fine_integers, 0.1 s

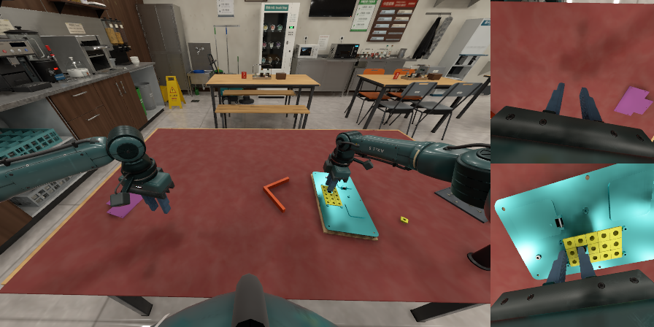R 592 -332 37, 1 -1 -100, -99 15 -1, 23. L 401 250 133, 0 -1 -100, 21 98 -1, 30. Base. Camera 116 2 517, 79 2 -61, 2 -100 0
59248,-33178,3739,20422,-23813,235,2260,40116,24977,13344,-3278,-31236,111,3023,0,0,0

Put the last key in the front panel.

59248,-33178,3939,20424,-23815,229,2260,40114,24979,13340,-3276,-31234,108,3023,3,-14,0
